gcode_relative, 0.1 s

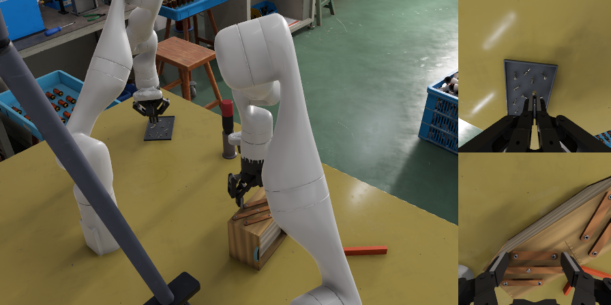R 328 31 145, 1 2 -100, 90 -44 0, 80. L 483 628 64, 11 13 -99, -76 65 0, 2. Camera -348 -544 945, 57 56 -60, 68 -73 -4

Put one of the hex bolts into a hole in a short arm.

T1 G91 G1 X0.6 Y1.1 Z5.3 A0.0 B0.0 C1.5 S80.4
T2 G91 G1 X-2.4 Y-13.8 Z15.6 A0.1 B0.3 C0.8 S3.2
